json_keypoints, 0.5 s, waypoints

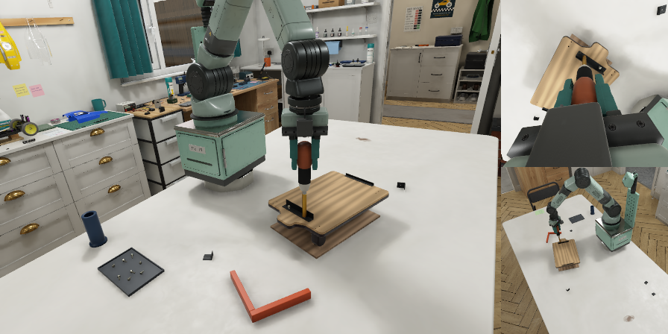R 422 -193 231, -1 0 -100, -89 -46 1, 34. Camera 717 -763 517, -57 71 -41, 80 59 -8
{"arm": {"points": [423.0, -193.3, 351.3, 445.7, -180.4, 231.0, 397.6, -205.5, 231.5]}}

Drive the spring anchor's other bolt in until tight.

{"arm": {"points": [422.0, -193.0, 353.7, 430.2, -188.6, 233.6, 412.1, -198.0, 233.7]}}
